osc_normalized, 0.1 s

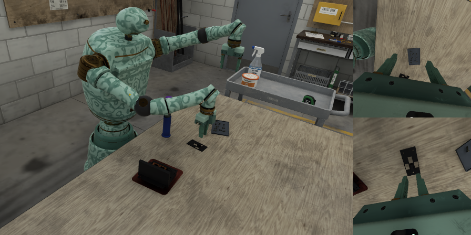R 621 -36 84, 0 0 -100, 10 100 0, 22. L 564 321 310, 0 0 -100, 100 9 0, 76. Base. Camera 1035 -1034 784, -43 75 -50, 84 53 9

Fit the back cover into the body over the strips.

[-0.005, 0.001, -0.027, 0.000, 0.000, 0.000, 0.60, 0.000, 0.000, 0.000, 0.000, 0.000, 0.000, -0.38, 0.000, 0.000, 0.000]
